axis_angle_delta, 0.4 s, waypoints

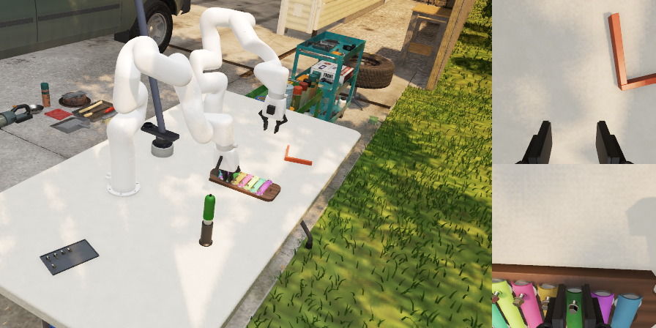R 370 -54 48, 8 20 -98, -100 -2 -9, 15. L 390 301 150, 0 0 -100, 100 4 0, 45. Camera 1058 -1475 1010, -35 80 -49, 88 46 12

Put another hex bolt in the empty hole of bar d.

right position: 0.0 0.0 1.9; rotation: -1.00 0.05 -0.04 0.4; gripper: 1.5
left position: 0.0 0.1 0.0; rotation: 0.94 -0.27 0.18 0.1
